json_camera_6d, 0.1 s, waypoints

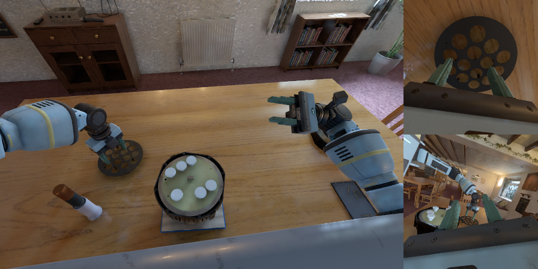R 195 -67 463, -96 -7 -27, 2 -98 21, 46. L -348 78 692, 1 66 75, 53 -64 56, 72. Base. Camera 629, 0 -66 -75
{"right": {"position": [0.195, -0.067, 0.463], "rotation": [0.284, -0.196, -0.939, 0.016, -0.978, 0.209], "gripper": 0.046}, "left": {"position": [-0.348, 0.078, 0.692], "rotation": [-0.850, -0.393, 0.350, 0.526, -0.643, 0.557], "gripper": 0.072}, "base": [0.000, 0.000, 0.000]}

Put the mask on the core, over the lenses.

{"right": {"position": [0.195, -0.066, 0.462], "rotation": [0.277, -0.193, -0.941, 0.016, -0.979, 0.205], "gripper": 0.046}, "left": {"position": [-0.356, 0.084, 0.699], "rotation": [-0.865, -0.382, 0.326, 0.502, -0.652, 0.568], "gripper": 0.072}, "base": [-0.001, 0.000, 0.000]}
